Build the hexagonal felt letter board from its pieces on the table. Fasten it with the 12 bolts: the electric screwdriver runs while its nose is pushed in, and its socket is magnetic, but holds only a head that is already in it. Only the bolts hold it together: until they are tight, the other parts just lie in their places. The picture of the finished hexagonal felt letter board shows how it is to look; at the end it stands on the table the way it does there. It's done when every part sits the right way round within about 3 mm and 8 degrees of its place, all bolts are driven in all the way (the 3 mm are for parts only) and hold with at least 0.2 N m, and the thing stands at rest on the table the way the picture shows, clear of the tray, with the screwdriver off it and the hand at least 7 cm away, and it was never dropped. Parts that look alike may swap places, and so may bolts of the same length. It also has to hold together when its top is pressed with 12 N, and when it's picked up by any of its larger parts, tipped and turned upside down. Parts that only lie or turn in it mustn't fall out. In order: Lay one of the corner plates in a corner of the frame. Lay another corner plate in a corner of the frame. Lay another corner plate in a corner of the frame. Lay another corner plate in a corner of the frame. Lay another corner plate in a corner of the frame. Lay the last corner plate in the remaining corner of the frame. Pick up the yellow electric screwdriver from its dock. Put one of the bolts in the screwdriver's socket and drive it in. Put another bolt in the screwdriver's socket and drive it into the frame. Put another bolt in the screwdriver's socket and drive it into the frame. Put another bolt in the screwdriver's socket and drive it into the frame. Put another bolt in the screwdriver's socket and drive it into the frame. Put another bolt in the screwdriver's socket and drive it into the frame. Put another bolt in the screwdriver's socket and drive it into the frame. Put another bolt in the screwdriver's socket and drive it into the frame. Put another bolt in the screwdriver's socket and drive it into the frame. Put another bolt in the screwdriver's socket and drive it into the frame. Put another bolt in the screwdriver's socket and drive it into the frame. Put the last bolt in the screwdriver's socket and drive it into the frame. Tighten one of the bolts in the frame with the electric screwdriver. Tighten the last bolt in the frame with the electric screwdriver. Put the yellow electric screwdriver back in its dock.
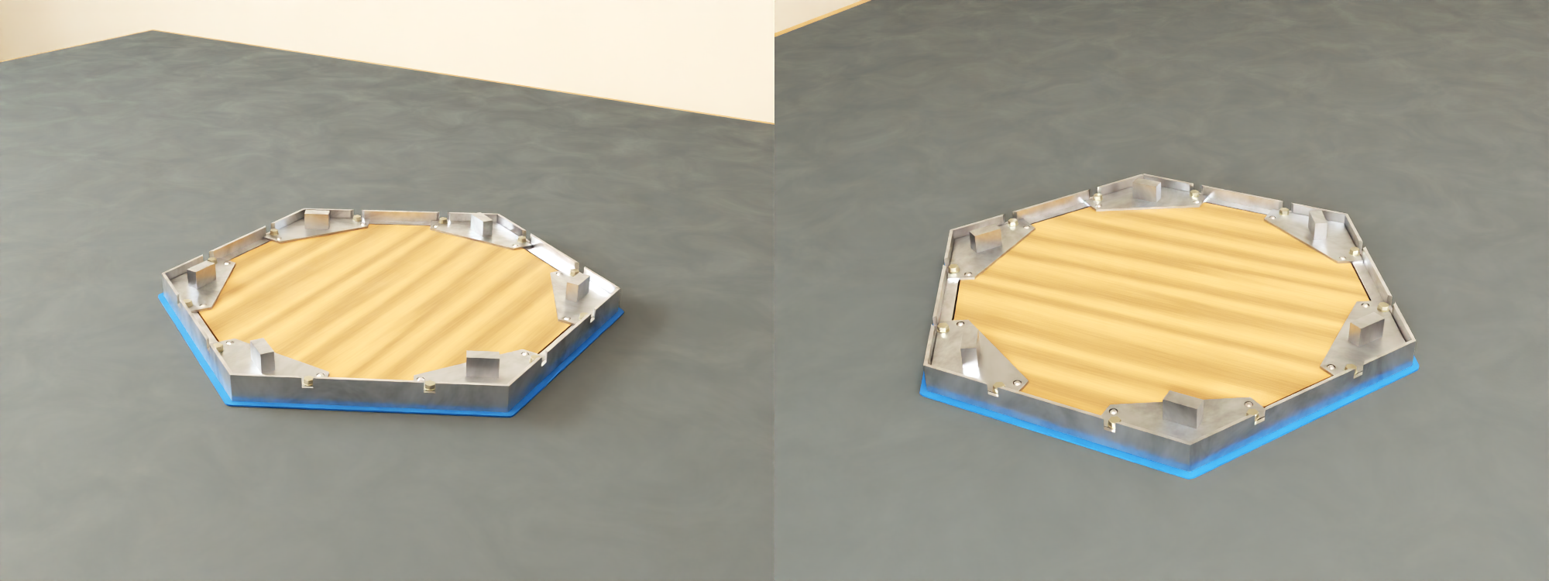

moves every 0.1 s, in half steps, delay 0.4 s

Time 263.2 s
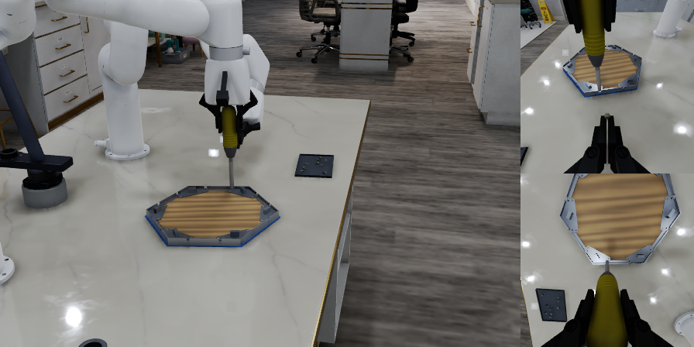C523 R481612581499600501401499517034e379544550 L482633614481552417403500523002e427519660

R497502497
R498492499
R498496499
hold
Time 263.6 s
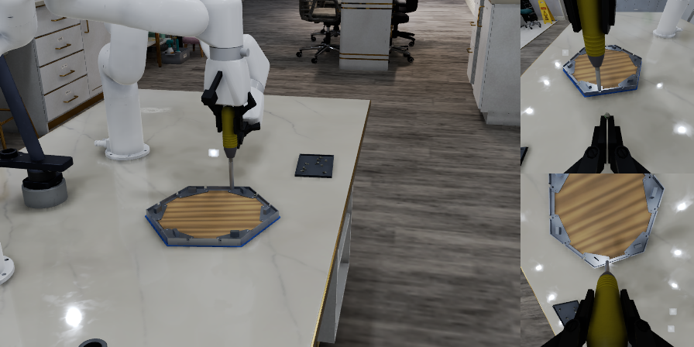C523 R480612582500600500408500538034e379545551 L482633614481552417403500523002e427519660

hold
R500498498500500502500
hold
hold
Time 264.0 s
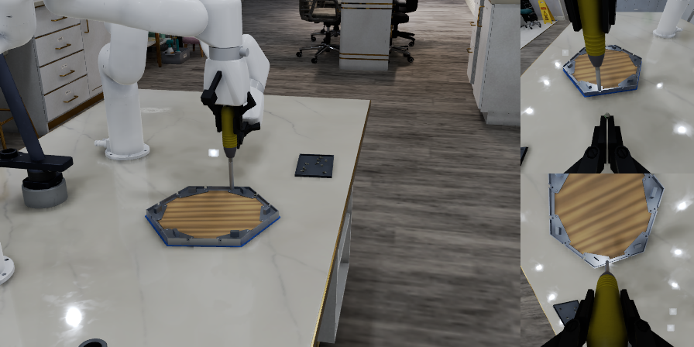C523 R480612582500600500408500539034e378545551 L482633614481552417403500523002e427519660

hold
R498498500
hold
hold
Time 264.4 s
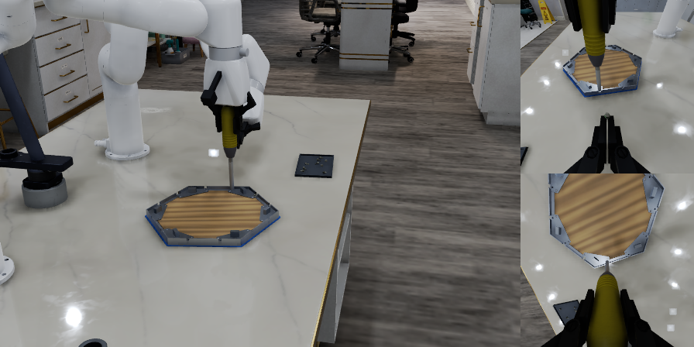C523 R480612582500600501408500539034e378545551 L482633614481552417403500523002e427519660

hold
hold
hold
hold
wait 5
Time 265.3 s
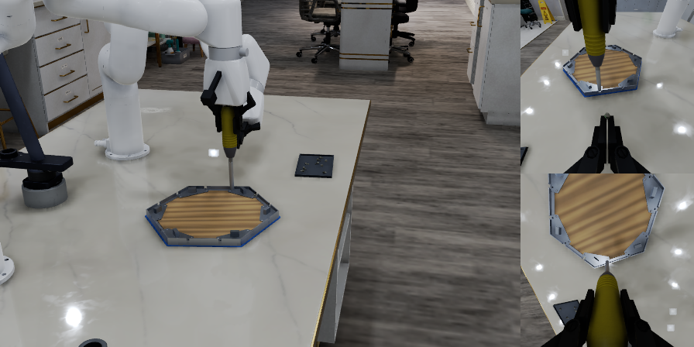C523 R480612582500600501408500539034e378545551 L482633614481552417403500523002e427519660

hold
hold
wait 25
R500496500
R501492498
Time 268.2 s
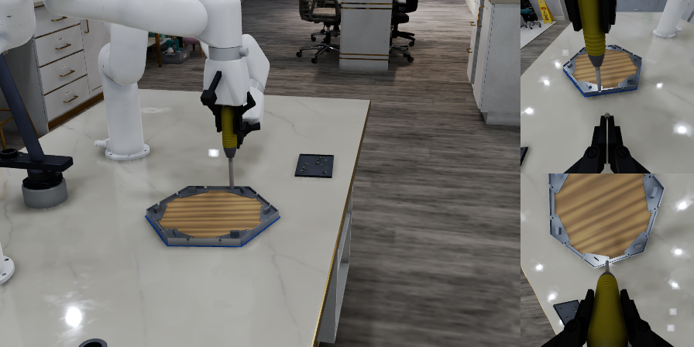C523 R480612582500600501408500539034e378545551 L482633614481552417403500523002e427519660

R501486498500494502500
R501482498500484500500
R502484500500466500500
R500492502500440500500
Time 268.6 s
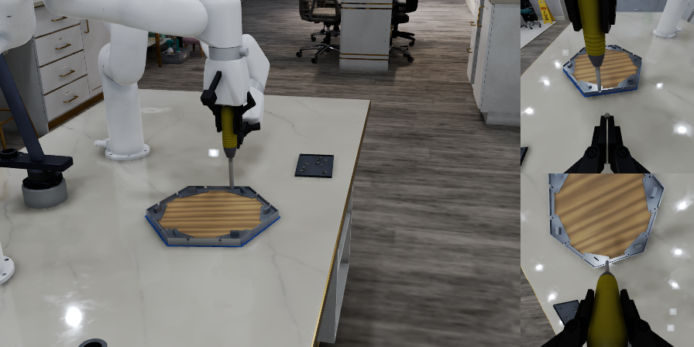C523 R480612582500600500408500539034e378545551 L482633614481552417403500523002e427519660

R500492502500418500500e505486486
R500490500500404500500
R498490500500398500500
R500488500500392498500
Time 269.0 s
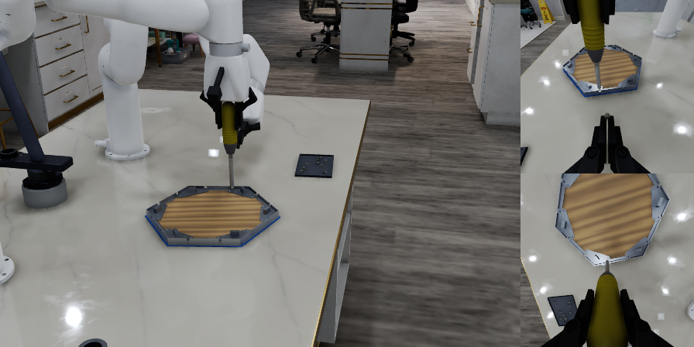C523 R480609581500600501402499520034e379543550 L482633614481552417403500523002e427519660

R498490500500392500500e505482480
R500492500500394500500
R502490501502396500500
R500490500500396500500
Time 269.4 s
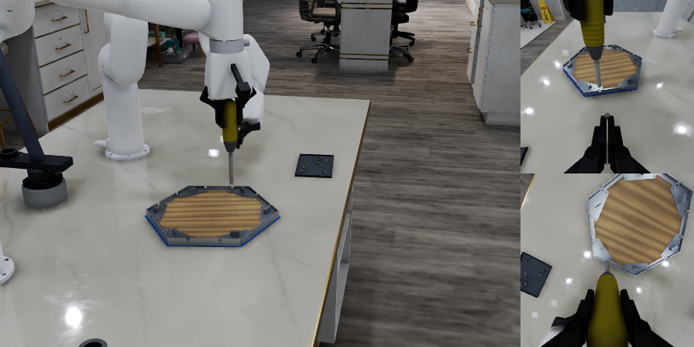C523 R481607581499600500413500451034e381539546 L482633614481552417403500523002e427519660

R498490500500392500500e508486482
R500490502502392500500
R500490500500394500500
R501490498500392500500
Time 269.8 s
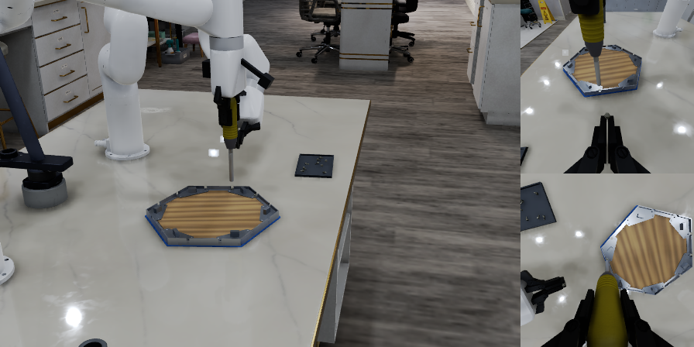C523 R481606581499600500473500404034e383535541 L482633614481552417403500523002e427519660

R499490502502392500500e508488482
R500490500502394500500
R500490500500394500500
R501490498500394498500
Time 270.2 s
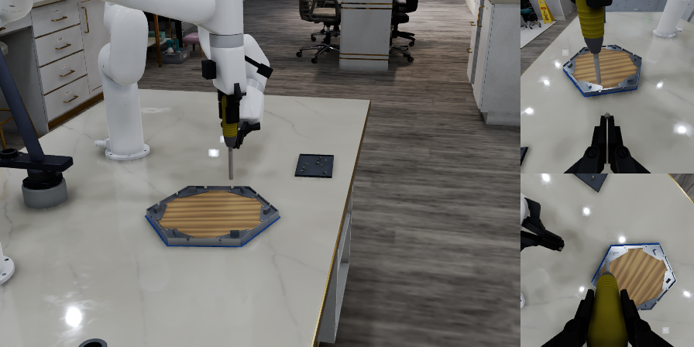C523 R481604582500600499559500419034e385531535 L482633614481552417403500523002e427519660

R498486500500394500500e504492485 L499500496
R495482503500394500500 L497502486
R491472506500392500500 L492502467
R490454509500394500500 L487500448
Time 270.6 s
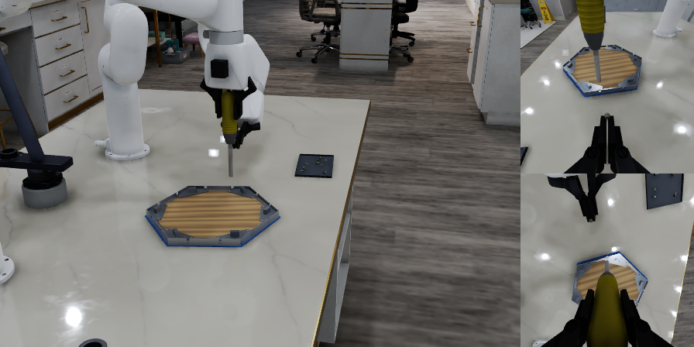C523 R481603582500600499597500476034e387530532 L482633614481552417403500523002e427519660

R488442511500396500500e501492485 L485500440
R485442514500402500500 L484502442
R487458524500416500500 L488502458
R497476538500440500500 L493500473500500498500
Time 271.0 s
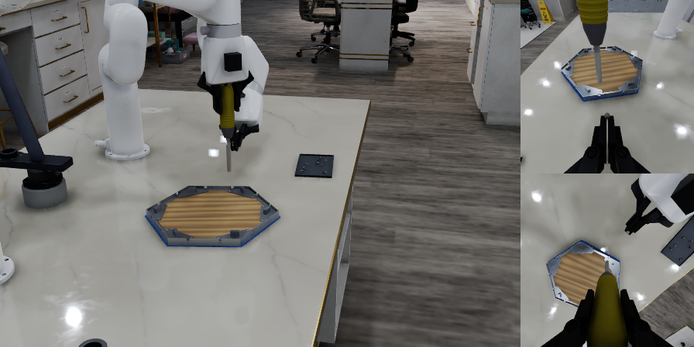C523 R479597583501600500579500561034e388527527 L481633607480552417403500523002e426519659

R501498539499464502500 L499500486
R502504533 L498500492
R504502517502496500500
hold
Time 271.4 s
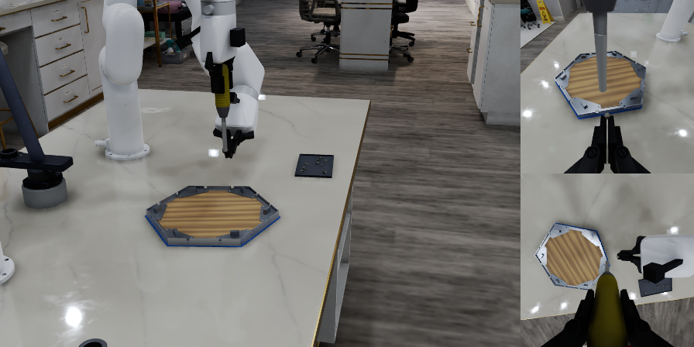C523 R477588587501600501534499594034e388526526 L478633598481552417403500523002e425518656

L500498502
hold
hold
hold
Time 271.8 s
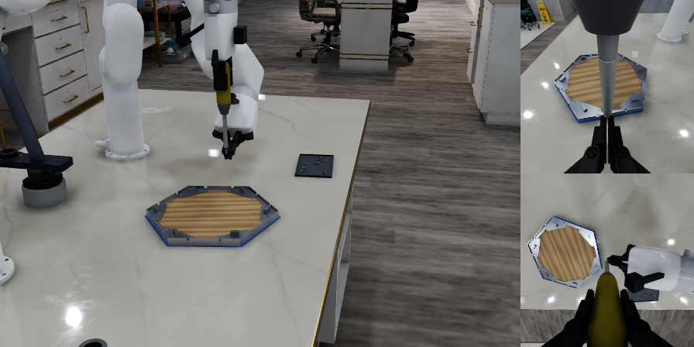C523 R477589593500600501523499597034e392530529 L478633597480552417403501523002e425518656

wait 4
R500500498
R500502498
hold
R500500500
R500502500
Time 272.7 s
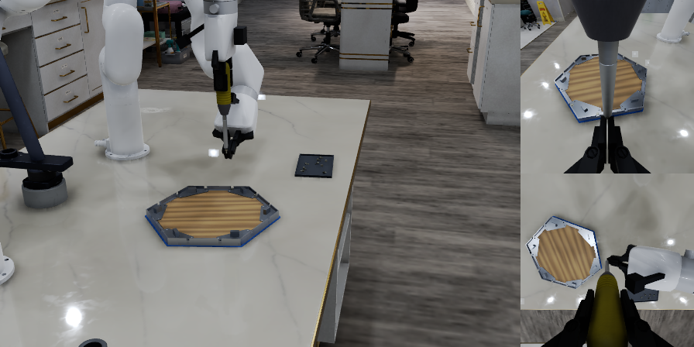C523 R477589593500600501523499597034e391530529 L478633597481552417403501523002e425518656

R500502500500522500500
R500500500500564500500
R500500500498594500500e489504515
R498500500498600500500
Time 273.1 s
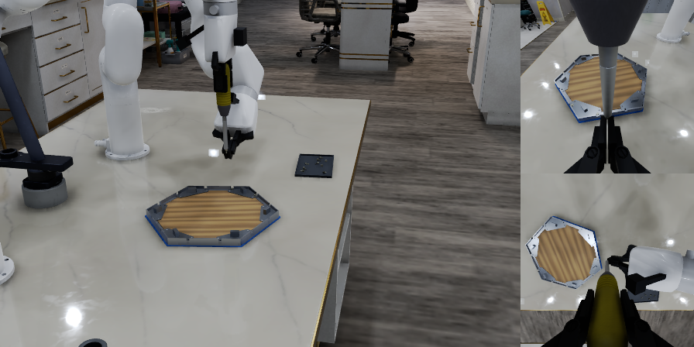C523 R477590593500600501523499597034e391529529 L478633597481552417403501523002e425518656

R498500500500600500500 L500500500498500500500
R501500498500602500500
R501500498500564500500
R500498500500494500500
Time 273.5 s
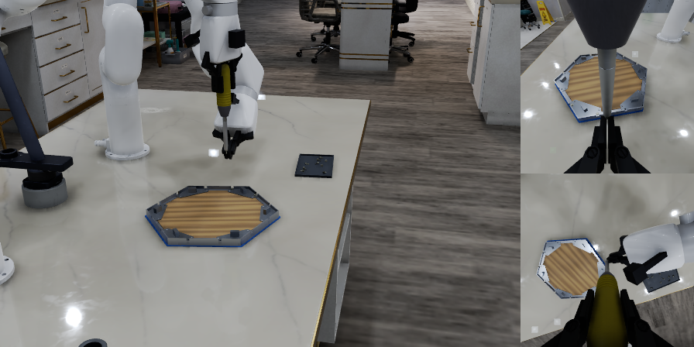C523 R477590593500600500567500574034e390530531 L478633597480552417403500523002e425518656

R498498500500442500500e500500500 L500498500
R500498498500424500500
R500500500500426500500
R502500500500426500500
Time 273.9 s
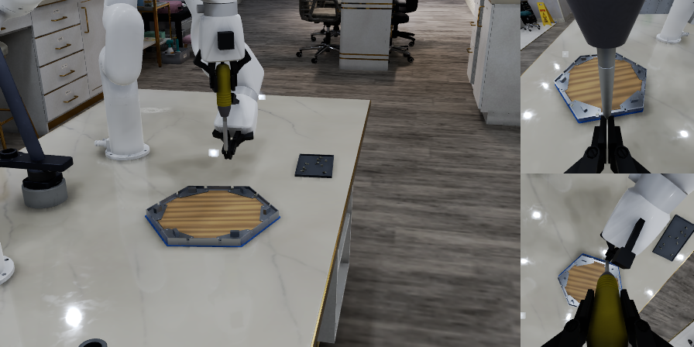C523 R478590593501600500596499528034e389530532 L478633597480551417403500523002e426518656

R500500500500424500500
R500500502500426500500
R500502502500430500500
R500502502500436500500
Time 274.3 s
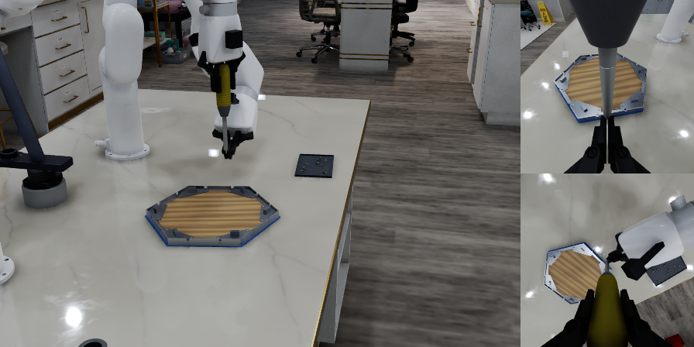C523 R477590592500600500567500574034e390530531 L478633597481552417403500523002e425518656

hold
R500502500500508500500e496502507
R500502500500526500500
R500502500500518500500
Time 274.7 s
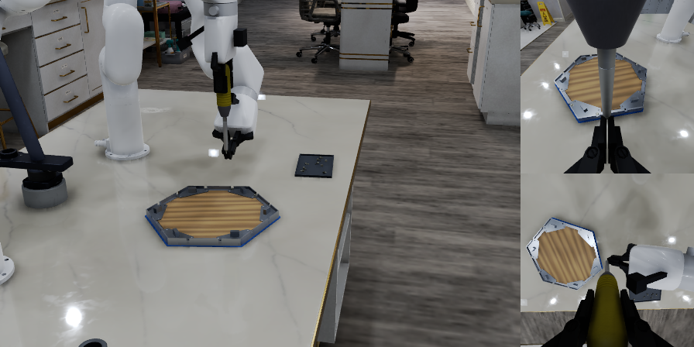C523 R477590593500600500520500598034e391530529 L478633597481552417403500523002e425518656

hold
R500502500
hold
hold
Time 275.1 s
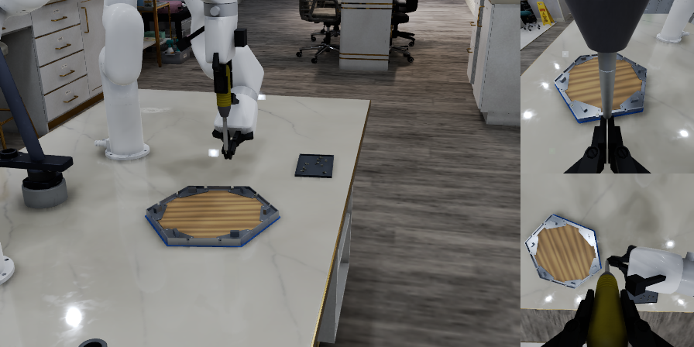C523 R477590593500600501522499598034e391530530 L478633597480552417403500523002e425518656

hold
R500500500
R500494500
R500484500
R500472500
R500460502
R502464501
R502476501 L498502500
R500490500
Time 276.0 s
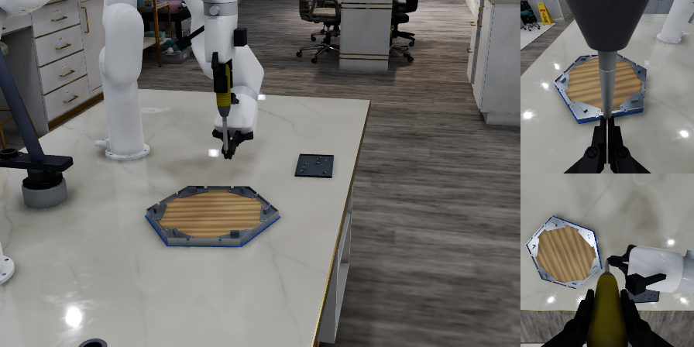C523 R477589593500600500523500597034e391530530 L478633597481551417403501523002e425518656

hold
hold
hold
hold
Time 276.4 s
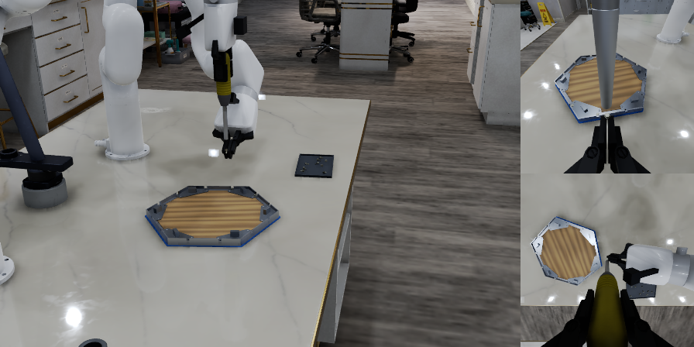C523 R477583593500600500523500597034e392530530 L478633597480551416403501523002e425518656

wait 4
R500502500
R500508500
R500516500
R500520500
R500518500
